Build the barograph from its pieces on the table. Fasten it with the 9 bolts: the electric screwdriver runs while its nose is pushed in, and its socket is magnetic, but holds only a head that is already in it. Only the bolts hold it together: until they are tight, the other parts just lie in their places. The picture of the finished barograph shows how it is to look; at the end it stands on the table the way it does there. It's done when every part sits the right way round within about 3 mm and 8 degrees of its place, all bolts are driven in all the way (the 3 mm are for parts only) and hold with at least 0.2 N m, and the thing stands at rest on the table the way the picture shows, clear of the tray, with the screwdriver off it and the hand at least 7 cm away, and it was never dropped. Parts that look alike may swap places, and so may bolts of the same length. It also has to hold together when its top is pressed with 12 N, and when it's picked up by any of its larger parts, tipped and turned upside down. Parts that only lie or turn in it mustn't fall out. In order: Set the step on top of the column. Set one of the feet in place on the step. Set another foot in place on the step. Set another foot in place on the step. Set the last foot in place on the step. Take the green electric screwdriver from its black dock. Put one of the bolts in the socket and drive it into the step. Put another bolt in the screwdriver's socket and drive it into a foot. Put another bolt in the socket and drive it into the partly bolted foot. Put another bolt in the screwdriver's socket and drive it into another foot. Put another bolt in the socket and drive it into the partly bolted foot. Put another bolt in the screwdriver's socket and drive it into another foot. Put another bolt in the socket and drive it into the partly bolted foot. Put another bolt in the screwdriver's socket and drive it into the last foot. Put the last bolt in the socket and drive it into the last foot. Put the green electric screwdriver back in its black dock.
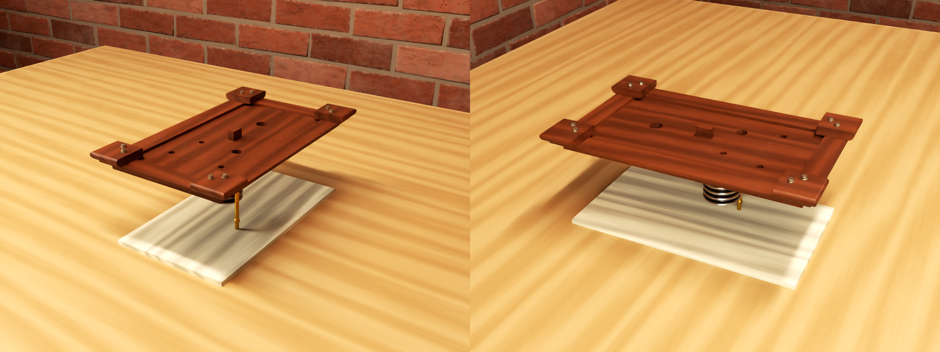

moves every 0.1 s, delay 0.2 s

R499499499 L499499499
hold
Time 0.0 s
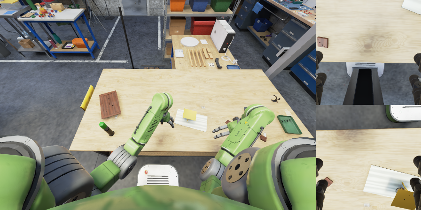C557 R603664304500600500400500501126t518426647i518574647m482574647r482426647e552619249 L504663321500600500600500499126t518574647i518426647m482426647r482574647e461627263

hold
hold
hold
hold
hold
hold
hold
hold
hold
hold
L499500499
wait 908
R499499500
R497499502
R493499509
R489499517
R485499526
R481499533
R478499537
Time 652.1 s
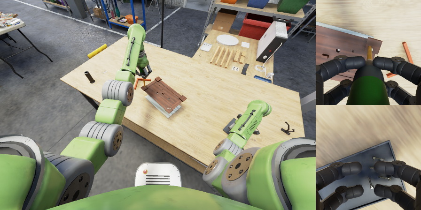C557 R633684316504599486405499468014t518485630i518515630m482515631r482485631e575627270 L474625392503600499417503556008t519513629i518488630m482492629r482511629e460581317

L500499497i501524480m501518488r501476480
L501499497i501524480m501518488r501476480
L501498498i501524480m501518488r501476480
L500498499i501524480m501518488r501476480
L499498500i501524480m501518488r501476480
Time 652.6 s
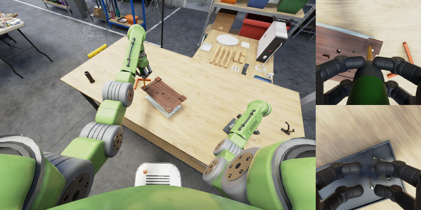C557 R633684316504599486405499468014t518485630i518515630m482515631r482485631e575627270 L474626391503600499417503556008t519513629i518488630m482492629r482511629e461582317

L499498500i501524480m501518488r501476480
L498498500i501524480m501518488r501476480
L497498499i501524480m501518488r501476480
L497498498i501524480m501518488r501476480
L498498497i501524480m501518488r501476480
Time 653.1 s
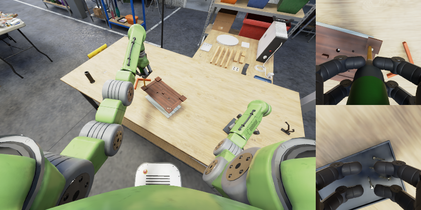C557 R633684316504599486405499468014t518485630i518515630m482515631r482485631e575627270 L474626392503600499417503556008t519513629i518488630m482492629r482511629e461581317

Li501524480m501518488r501476480
L499499497i501524480m501518488r501476480
L500499497i501524480m501518488r501476480
Li501524480m501518488r501476480
L500498498i501524480m501518488r501476480
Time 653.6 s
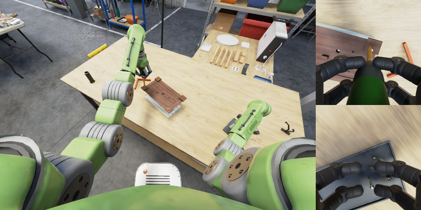C557 R633684316504599486405499468014t518485630i518515630m482515631r482485631e575627270 L474626391503600499417503556008t519513629i518488630m482492629r482511629e460582317

L500499499i501524480m501518488r501476480
L499499499i501524480m501518488r501476480
Li501524480m501518488r501476480
L498500498i501524480m501518488r501476480
L498502498i501524480m501518488r501476480
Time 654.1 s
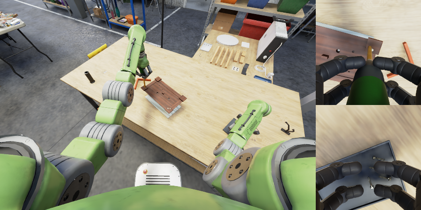C557 R633684316504599486405499468014t518485630i518515630m482515631r482485631e575627270 L474626392503600499417503556008t519513629i518488630m482492629r482511629e461582317

L499502498i501524480m501518488r501476480
L499501499i501524480m501518488r501476480
Li501524480m501518488r501476480
L498498498i501524480m501518488r501476480
Li501524480m501518488r501476480
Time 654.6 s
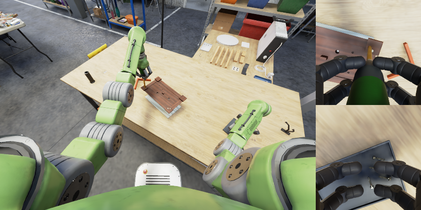C557 R633684316504599486405499468014t518485630i518515630m482515631r482485631e575627270 L474628392503600499417503556008t519513629i518488630m482492629r482511629e461583317

L499499497i501524480m501518488r501476480
Li501524480m501518488r501476480
L500499498i501524480m501518488
Li501524480m501518488
L499499499i501524480m501518488
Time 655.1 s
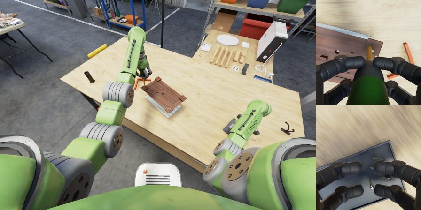C557 R633684316504599486405499468014t518485630i518515630m482515631r482485631e575627270 L474628391503600499417503556008t519513629i518488630m482492629r482511629e461583317

L499500499i501524480m501518488
Li501524480m501518488
Li501524480m501518488
L498501498i501524480m501518488
Li501524480m501518488
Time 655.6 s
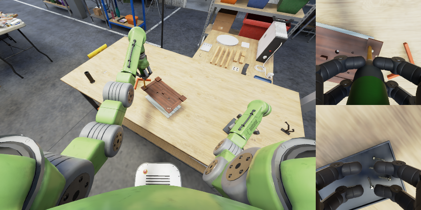C557 R633684316504599486405499468014t518485630i518515630m482515631r482485631e575627270 L474628392503600499417503556008t519513629i518488630m482492629r482511629e461583317

Li501524480m501518488
Li501524480m501518488
Li501524480m501518488
Li501524480m501518488
Li501524480m501518488
L499502498i501524480m501518488
Li501524480m501518488
L499502499i501524480m501518488
L499503499i501524480m501518488
Li501524480m501518488
L499502498i501524480m501518488
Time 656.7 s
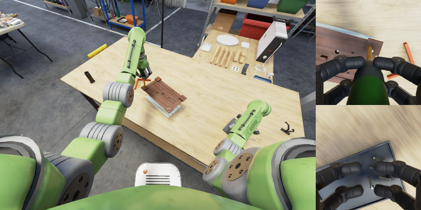C557 R633684316504599486405499468014t518485630i518515630m482515631r482485631e575627271 L474629392503600499417503556008t519513629i518488630m482492629r482511629e460583317

Li501524480m501518488
Li501524480m501518488
Li501524480m501518488
Lm501518488
Lm501518488
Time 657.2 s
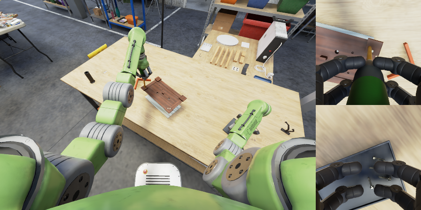C557 R633684316504599486405499468014t518485630i518515630m482515631r482485631e575627271 L474629392503600499417503556008t519513629i518488630m482492629r482511629e460584317

Lm501518488
Lt500487490e500489498
hold
R499501499500501499500t500501500m500499500 Lm501518488
R497505499500504500500 Lt499488491m501518488
R496505500500506500500i500499499m500498499r500502499 Lm501518488r501476479
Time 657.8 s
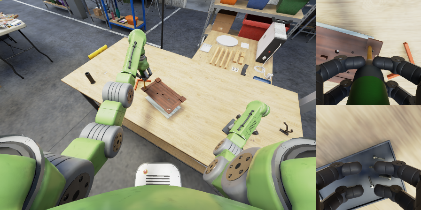C557 R633687316504599486405499468014t518485630i518515630m482515631r482485631e575628271 L474631392503600499417503556008t519512629i518488630m482492629r482511629e460583317

R496508499500507499500t500503499i500495498m500496498r500505498 Lm501518488
R497509499500505499500t500505498i500493497m500493497r500508497
R498507499i500493497m500494497r500506497 L499503498
R499503499500501500500t500498501i500502502m500502502r500497502
Rt500497502m500505503
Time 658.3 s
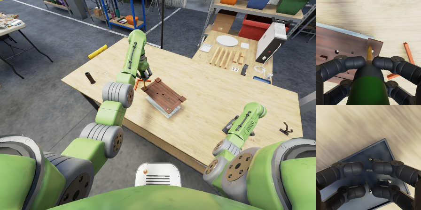C557 R632691316503599486403500477005t518489629i518510628m482510628r482491628e574629271 L474631392503600499417503556008t519512629i518488630m482492629r482511629e460583317

hold
R499500500
Rt500503500i500498500m500499501r500501501
Rt500506500i500495500m500496501r500504501 L499502499
hold
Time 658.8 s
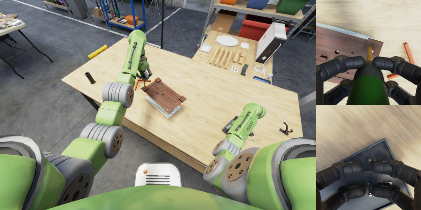C557 R632691316503599486403500478009t518487631i518512630m482512630r482488630e575629271 L474631392503600500417503556008t519512629i518488630m482492629r482511629e461583317

R499501499t500504500i500495500m500496501r500504501
R499501499500500500500t500504500i500495500m500496501r500504501
Rt500499500i500499500m500499500r500501500 L499503498
Rt500501498i500497497m500497498r500503498
Rt500502497i500495496m500496497r500504497 L499502499
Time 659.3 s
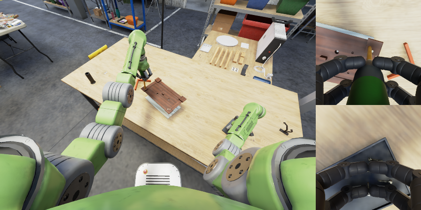C557 R632691316503599486403500478000t518494631i518507631m482507631r482493631e575629271 L474631392503600499417503556008t519512629i518488630m482492629r482511629e461583317

Ri500496497
Ri500496498m500495498r500505498
Rt500503498i500495497m500494497r500506497 L499503498
hold
Ri500495497
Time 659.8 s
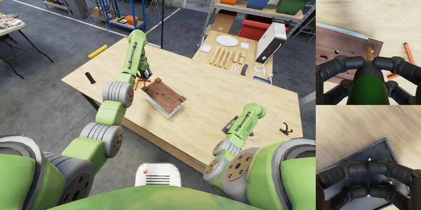C557 R632691316503599486403500478000t518493629i518506629m482507630r482493630e575629271 L474631392503600499417503556008t519512629i518488630m482492629r482511629e460583317

hold
hold
hold
hold
hold
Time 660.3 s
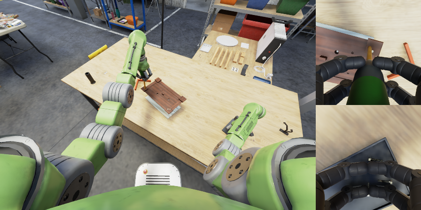C557 R632691316503599486403500478000t518494629i518506629m482507630r482493630e575629271 L474631392503600499417503556008t519512629i518488630m482492629r482511629e460583317

hold
hold
hold
L499503499
hold
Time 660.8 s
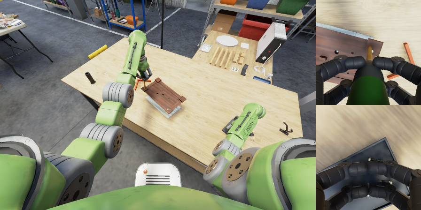C557 R632691316503599486403500478000t518494629i518506629m482507630r482493630e575629271 L474632392503600499417503556008t519512629i518488630m482492629r482511629e460583317

hold
L499502498
hold
hold
hold
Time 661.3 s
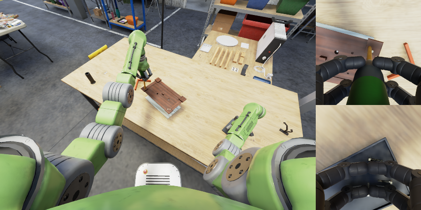C557 R632691316503599486403500478000t518494629i518506629m482507630r482493630e575629271 L474632392503600499417503556008t519512629i518488630m482492629r482511629e460583317

hold
hold
Le500484498
hold
L499503498
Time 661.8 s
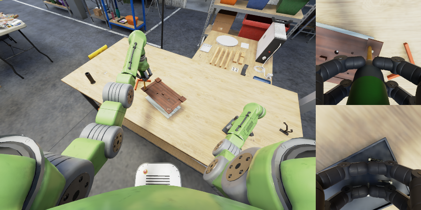C557 R632693316503599486403500478000t518494629i518506629m482507630r482493630e575629271 L474633392503600499417503556008t519512629i518488630m482492629r482511629e460582316

hold
hold
hold
hold
hold
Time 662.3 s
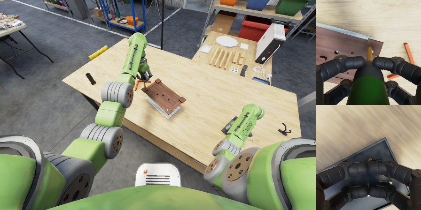C557 R632694316503599486403500478000t518494629i518506629m482507630r482493630e575629271 L474634392503600500417503556008t519512629i518488630m482492629r482511629e460582316

L499503499
hold
hold
hold
hold
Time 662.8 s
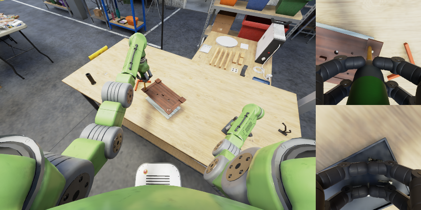C557 R632694316503599486403500478000t518494629i518506629m482507630r482493630e575629271 L474635392503600499417503556008t519512629i518488630m482492629r482511629e460582316

hold
hold
hold
hold
Lm500518487
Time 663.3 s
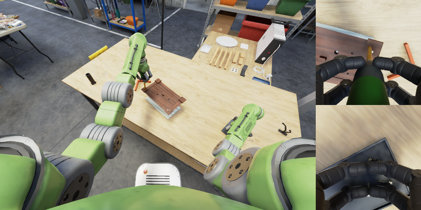C557 R632694316503599486403500478000t518494629i518506629m482507630r482493630e575629271 L474635392503600499417503556008t519512629i518488630m482492629r482511629e460582316

L499503498
hold
hold
hold
hold
